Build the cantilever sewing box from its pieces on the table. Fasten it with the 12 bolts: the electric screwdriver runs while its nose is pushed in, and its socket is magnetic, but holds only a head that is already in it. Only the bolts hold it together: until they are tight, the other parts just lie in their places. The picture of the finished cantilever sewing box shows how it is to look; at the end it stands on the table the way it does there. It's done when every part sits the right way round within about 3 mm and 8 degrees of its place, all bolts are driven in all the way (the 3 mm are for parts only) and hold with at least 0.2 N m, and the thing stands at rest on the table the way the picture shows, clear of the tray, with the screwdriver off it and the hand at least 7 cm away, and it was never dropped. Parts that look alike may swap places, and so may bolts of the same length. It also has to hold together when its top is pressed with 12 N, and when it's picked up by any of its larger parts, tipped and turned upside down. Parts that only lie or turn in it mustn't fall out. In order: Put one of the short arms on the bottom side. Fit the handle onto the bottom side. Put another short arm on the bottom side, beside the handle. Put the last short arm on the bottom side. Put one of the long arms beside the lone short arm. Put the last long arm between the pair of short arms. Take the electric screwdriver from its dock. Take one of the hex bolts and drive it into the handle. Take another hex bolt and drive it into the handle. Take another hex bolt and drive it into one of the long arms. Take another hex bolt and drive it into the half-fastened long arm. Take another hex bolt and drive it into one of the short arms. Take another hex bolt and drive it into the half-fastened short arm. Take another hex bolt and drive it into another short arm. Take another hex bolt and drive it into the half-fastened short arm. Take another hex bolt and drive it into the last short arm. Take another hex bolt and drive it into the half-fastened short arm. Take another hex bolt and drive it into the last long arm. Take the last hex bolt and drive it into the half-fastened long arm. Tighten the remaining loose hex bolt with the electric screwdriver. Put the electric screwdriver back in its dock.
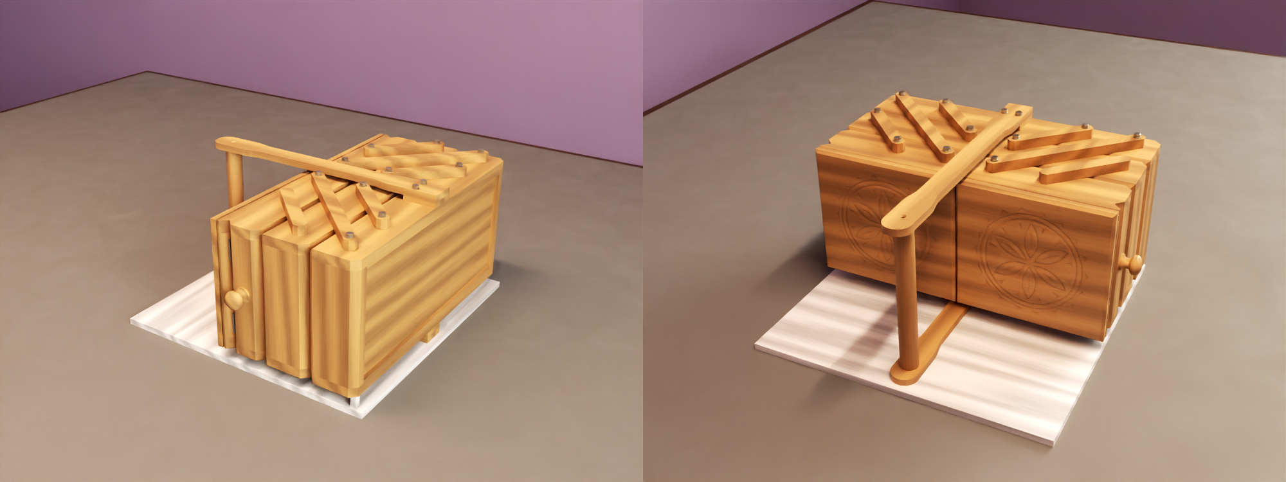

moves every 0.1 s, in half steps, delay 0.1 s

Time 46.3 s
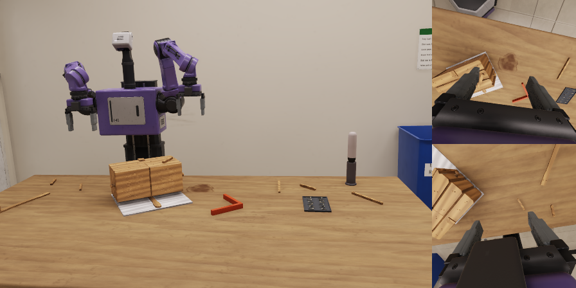C513 R357576661500600500401500514094e328518741 L470568687500600500599500485094e435493761

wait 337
R500494500 L500494500
R500480500e500480500 L500480500e500480500
R500462500e500460500 L500462500e500460500
R500444500e500442500 L500444500e500442500
R499438502e500434500 L499438502e500434500
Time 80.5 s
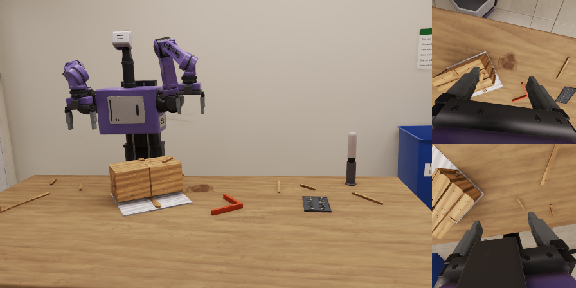C513 R357573661500600500401500514094e329516741 L470565687500600500599500485094e435491761

R499440502e500438500 L499440502e500438500
R500452500e500448500 L500452500e500448500
R500470500 L500470500
hold
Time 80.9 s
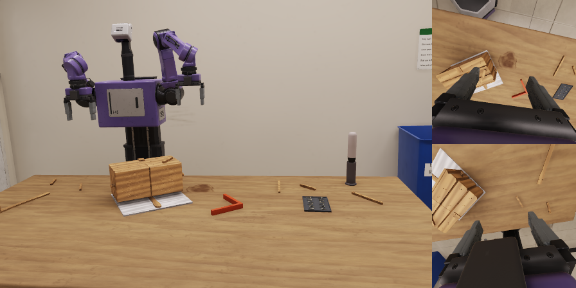C513 R357563661500600500401500514094e329505741 L470555687500600499599500485094e435479761

R500496500 L500496500
hold
hold
hold
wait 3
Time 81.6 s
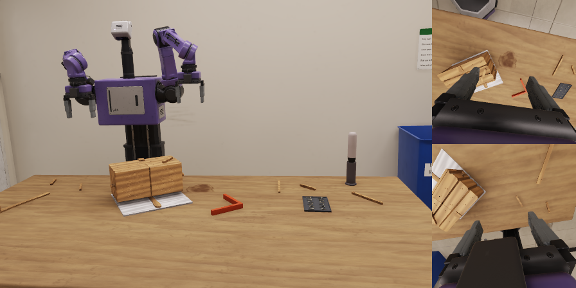C513 R357562661500600500401500514094e329505741 L470554687500600500599500485094e435479761

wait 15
L496510503504500500500
L487532507512500500500e518502487
L474564511522498498500e540504476
L460590515529500497500e564508467
L445610518534502496500e581516456
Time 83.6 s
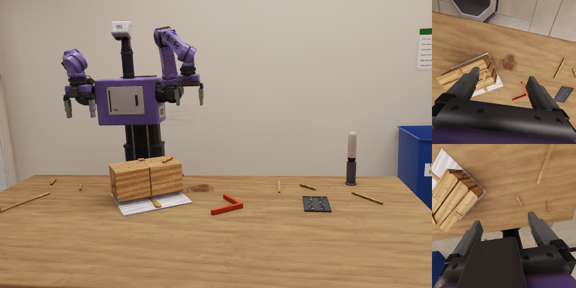C513 R357562662500600500401500514094e329505741 L468558688500600505599501485094e438479759

L429616521533506493500e597526448
L415612517525508491500e609536446
L407596508512510491500e617546448
L400574495497508494500e621554454
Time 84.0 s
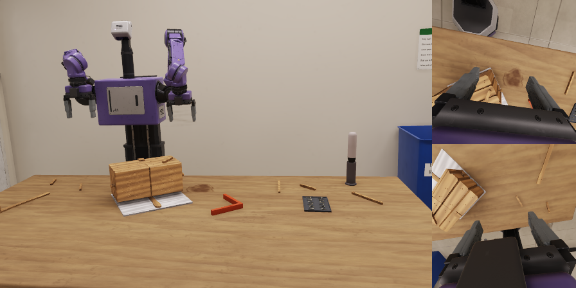C513 R357562661500600500401500514094e329505741 L458576691504597524599500483094e452483751

L397550480482506499500e617562461
L401524469470500504500e609566471
L412502461465496510500e597564480
L426488460466492513500e581556490
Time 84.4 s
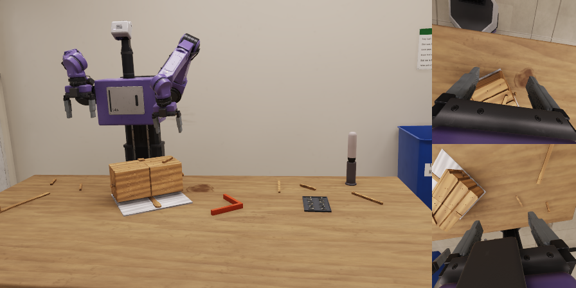C513 R357562661500600500401500514094e329504741 L440587688507598517598496480094e474494743

L446482466470490513500e562546495
L465484476479492509500
Le523518499
L491494495494498503500
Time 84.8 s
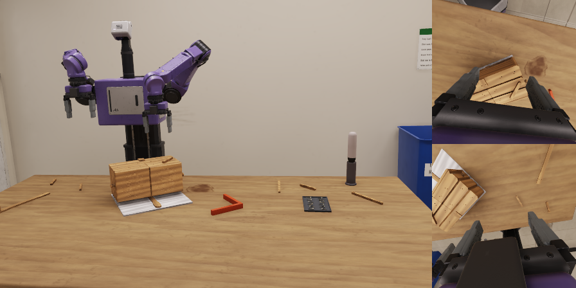C513 R357562661500600500401500514094e329504741 L432585683501600502599499484094e480500743

L496498498
hold
hold
hold
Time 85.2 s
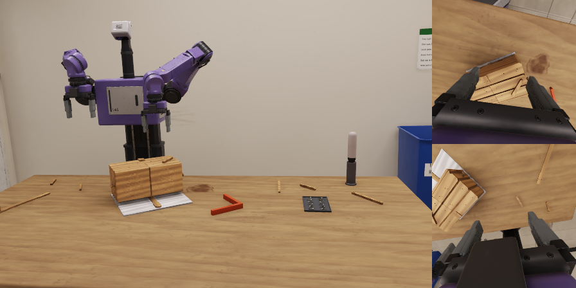C513 R357562661500600500401500514094e329504741 L431584682500600500599500485094e482501743

R500500500500500500460
R497512505500498500460
R492530514500494500460
R485560528500490500467
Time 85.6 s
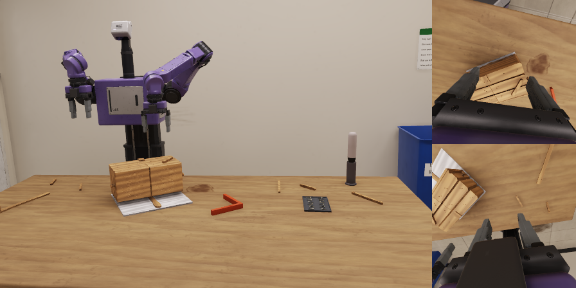C513 R356564662500600500401500513043e328504741 L431584682500600499599500485094e482501743

R479588543500484500500
R473610554500482500500
R471620557500478500500
R470622559500478500500
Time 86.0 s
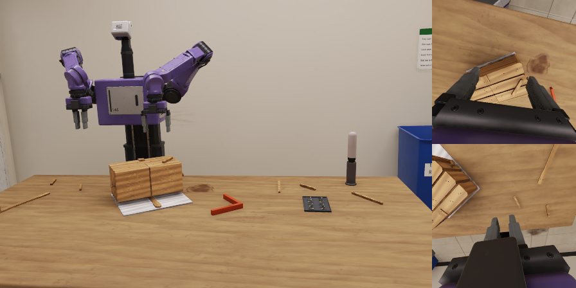C513 R353580669500600500400500504022e324500744 L431584682500600500599500485094e482501743

R470622559500478500500
R470624559500478500500e471506495
R472624560500478500500
R470626559500478500500
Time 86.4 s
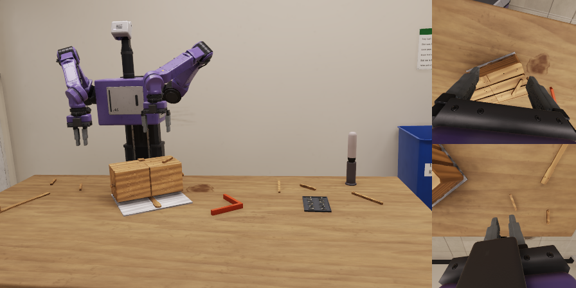C513 R348600678500600500400500492022e320500744 L431584682500600500599500485094e482501743

R470624559500478500500
R470624559500478500500
R471622557500478500500
R475604550500482500500
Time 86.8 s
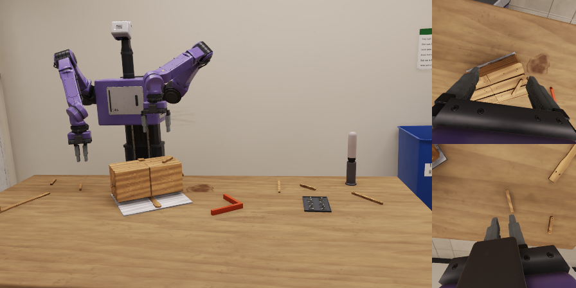C513 R343620688500600500402500479022e318505740 L431584682500600499599500485094e482501743

R479580539500486500500
R487548525
hold
R497508505500498500500
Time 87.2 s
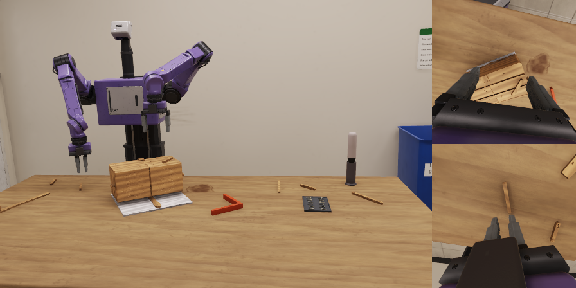C513 R341630692500600500404500474022e318508738 L431584682500600499599500485094e482501743

hold
hold
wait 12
R500504500
R496516498
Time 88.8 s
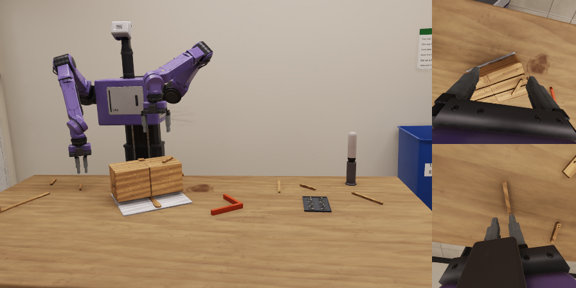C513 R340631693500600501404500473022e318508738 L431584682500600499599500485094e482501743

R490532497
R485552494
R483564493
R487562495
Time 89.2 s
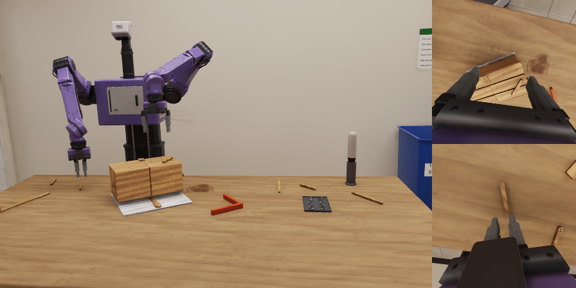C513 R339636692500600501404500473022e318511736 L431584682500600499599500485094e482501743

R493552496498500499500
R496538498
R498526499
hold
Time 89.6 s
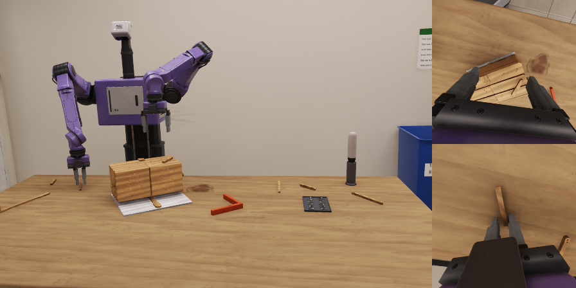C513 R338644691501600500404501473022e318518732 L431584682500600499599500485094e482501743

hold
hold
R500500500500500500478
hold
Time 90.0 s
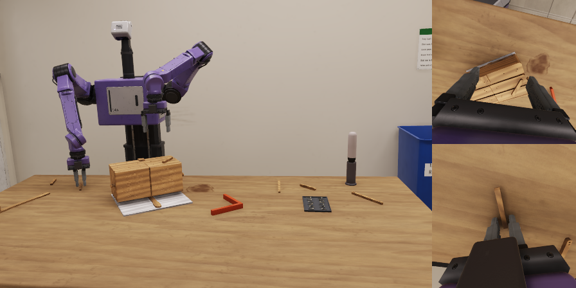C513 R338646691501600500404501473022e318519731 L431584682500600499599500485094e482501743

hold
hold
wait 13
L500500500500500500460
R500490500 L486494504500502500460
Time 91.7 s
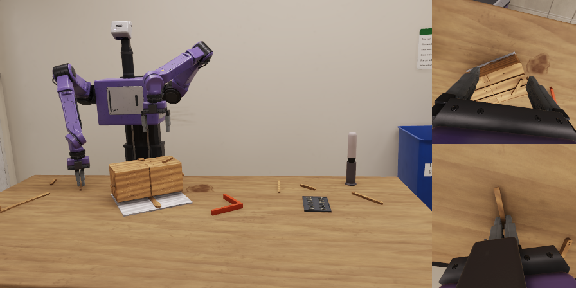C513 R338646691501600500404501473009e318519731 L431584682500600499599500485094e482501743

R500478500 L467486507500506500460
R502460501499508497500 L433472514500510500469
R506448501498520492500 L404460518500516500500
R510444499496538486500 L380452523500518500500e431470480
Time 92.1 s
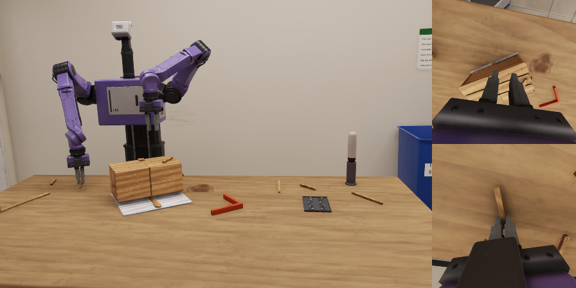C513 R338642691501600500403501475009e318517732 L425582683500600499598500482024e480499742

R515450497494556478500 L370450525500520500500
R518456496495568472500 L367450525500520500500
R521460495495574468500 L368450524502522501500e415478481
R520460493498576467500 L367450523502522501500
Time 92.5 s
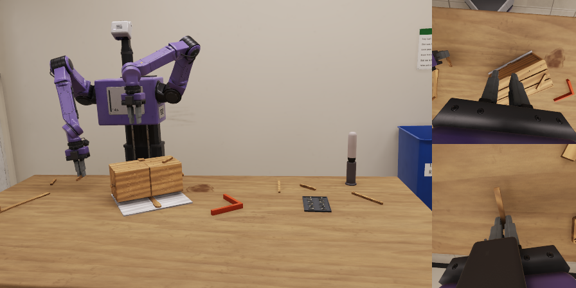C513 R340634691512599495401512505009e315510736 L405574687501600499596499471024e467494739

R519462494499576465500 L368450524502522501500
R521462495504576463500 L368450524499522502500e412492486
R521460495506574460500 L369450526499520502500
R521458495509572459500 L382456524499518502500
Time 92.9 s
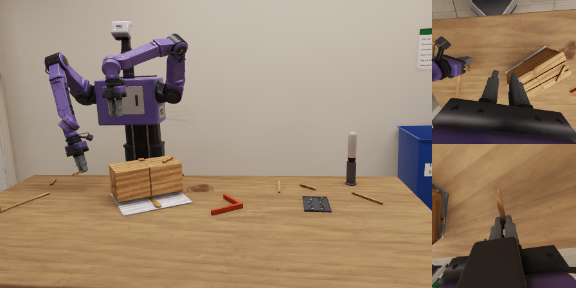C513 R344627690529595485419532549009e305506741 L381564691501600500591499458024e449491736

R519458494511572458500 L403464520501516503500
R519460494514570458500 L433476514
R522460494518570455500
R523460495521568454500 L486494504500502500500
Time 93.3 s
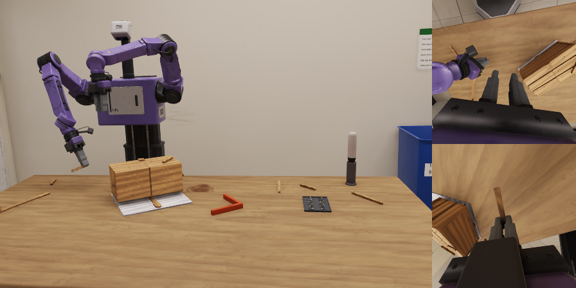C513 R346621689541588478449542575009e298506744 L369560694500600500588500452024e440491736

R521458495521566452500
R519458494524564452500
R519458494527562451500 L500500500
R519458494531558448500
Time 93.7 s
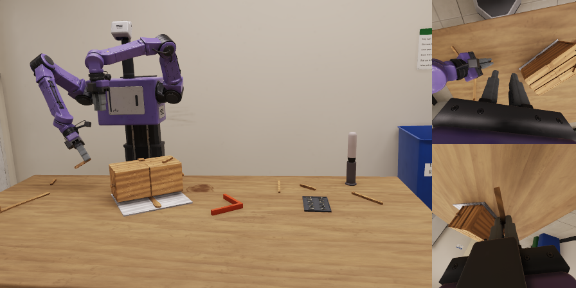C513 R350614688554579471492539591009e287508748 L368559694500600500588500452024e439491736

R521458495532556447500
R519458494534554446500
R519458494535552444500
R518456496537550445500
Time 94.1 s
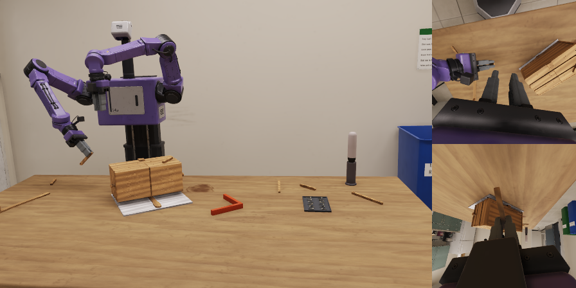C513 R353608688565567465530519593009e276513752 L368559694500600500588500452024e439491736

R518456496538548443500
R518454496541544442500
R517456498543542442500
R516456495544538440500e454562525
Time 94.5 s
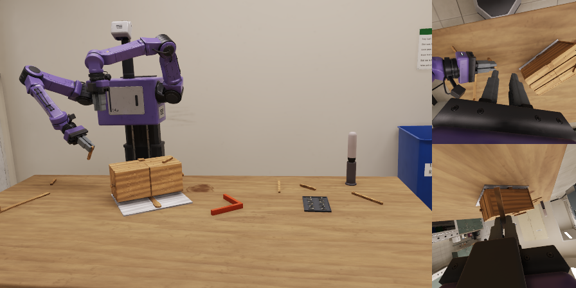C513 R356600687575552459557481580009e266523757 L368559694500600500588500452024e439491736

R516456495545536438500
R515456497547532439500
R515454497548530437500
R515454497550526438500
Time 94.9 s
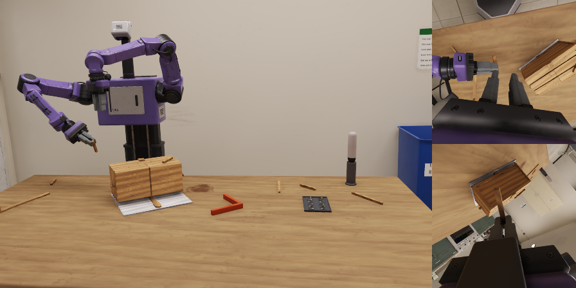C513 R359593687582536456557442559009e260532760 L368560694500600500588500452024e439491736

R515454497551524437500
R515454497551520437500
R514456499552516435500
R514456499552512435500 L500506500
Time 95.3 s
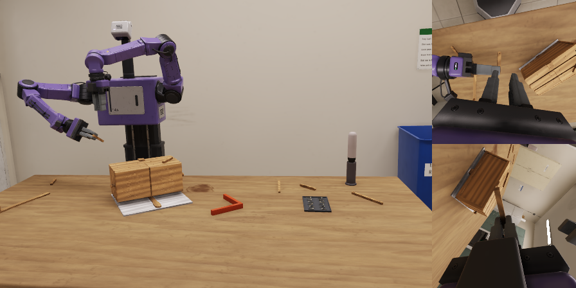C513 R362586686586519453537412531009e257539762 L368559694500600500588500452024e439491736

R514456499551510437500 L500514500
R513460498544506444500 L502532501e504508489
R511468497535504457500 L500546500
R506480497523502471500 L500550500
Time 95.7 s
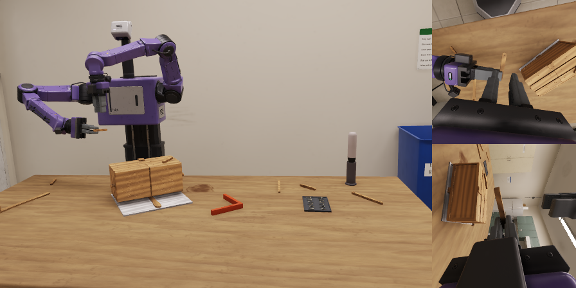C513 R364580686588505453510401508009e257543762 L368562694500600500588500452024e439491735

L500544500
L500528500
hold
hold
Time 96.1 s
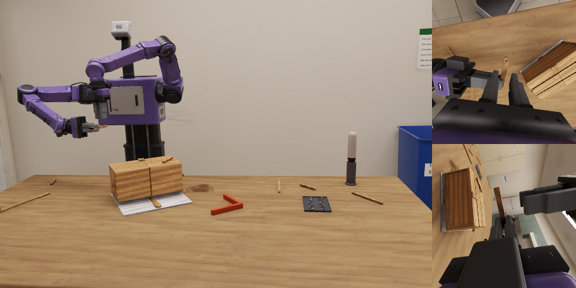C513 R364578686588500452501400500009e257544761 L368569694500600500588500452024e439493733

hold
hold
hold
L500500500
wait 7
L500502500
L500512500
L500524500
L501538498
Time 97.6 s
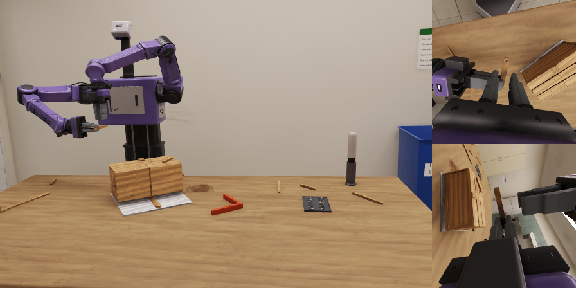C513 R364578686588500452501400501009e257544761 L368570694500600500588500452024e438493732

L501544498
L501540498
L503530499
L502518501
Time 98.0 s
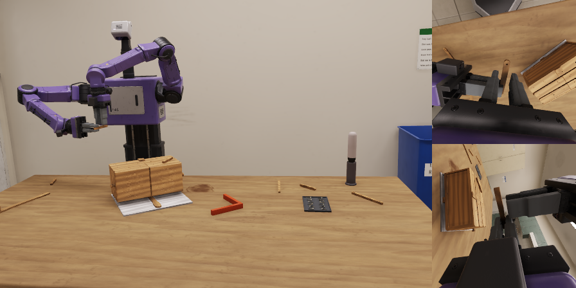C513 R364578686588500452501400501009e257544761 L368576693500600500588500452024e437495731

hold
L500502500
hold
L500500500500500500476
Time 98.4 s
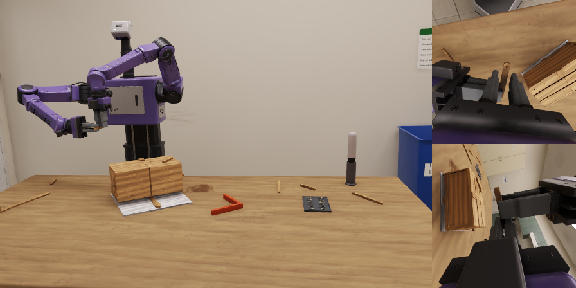C513 R364578686588500452501400501009e257544761 L368578693500600500588500452024e437495731

hold
hold
hold
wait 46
R500500500500500500514
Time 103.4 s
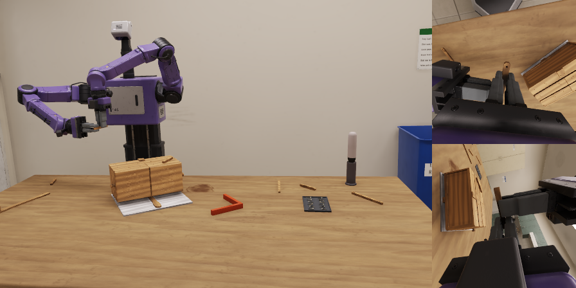C513 R364578686588500452501400501009e257544761 L368578693500600500588500452011e437495731

R500500500500500500512
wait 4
R499498502
R489498508
R476498514499500502503
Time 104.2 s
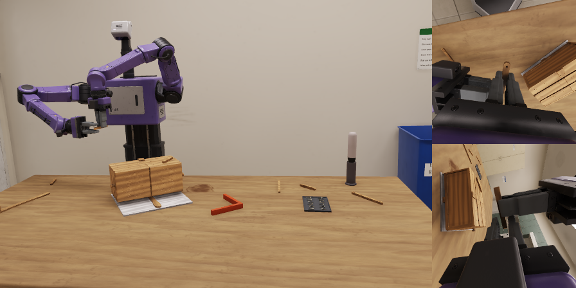C513 R364578686588500452501400501021e257544761 L368578693500600500588500452011e437495731

R459500521493500508500 L500498500
R449500527486498517500 L503500499
R446504523475496534500 L513504493e515504494
R454506518463494551500 L531512485500498500500
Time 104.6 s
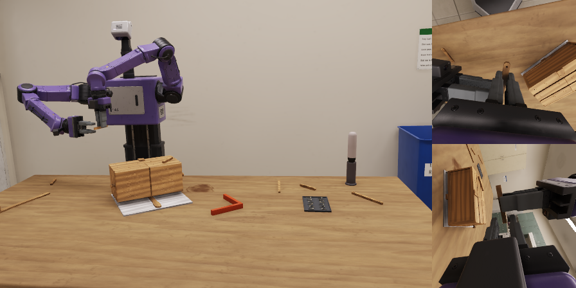C513 R357578689588503452506400505024e254541769 L368578693500600500588500452011e438495730

R458508511455492562500 L558522473500496500500
R461508508450488566500 L583532461500494500500
R460508506449484568500 L600538455500494500500e568516489
R460508506449480568500 L607540451500494500500
